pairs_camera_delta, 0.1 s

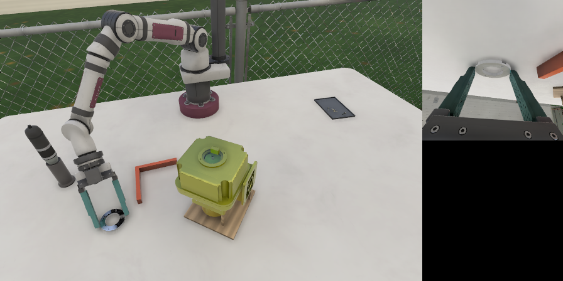R -261 199 618, 33 94 5, 89 -33 33, 63. Camera 561, -4 -76 -65

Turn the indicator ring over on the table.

position x=-1 y=-9 z=-4 rotation rx=+0.5 ry=+1.1 rz=-0.1 grip=-2
